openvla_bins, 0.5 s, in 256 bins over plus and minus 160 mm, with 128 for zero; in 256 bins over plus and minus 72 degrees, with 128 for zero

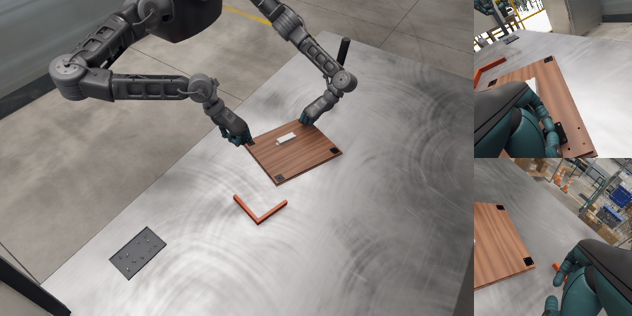R -5 -52 1079, 0 64 76, 90 33 -28, 7, tips 18 31 107, 18 63 108, 6 44 74, -10 40 66. L 283 -146 1354, -12 51 85, 80 -46 39, 0, tips 18 -39 107, 19 -54 107, 6 -45 63, -11 -43 56. Base. Camera 962, 0 -65 -76

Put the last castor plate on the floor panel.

128 128 128 128 128 128 19 128 128 128 128 128 128 128 128 128 128 128 128 125 121 139 128 133 134 1 128 128 127 128 128 128 128 128 128 128 128 128 128 128 128
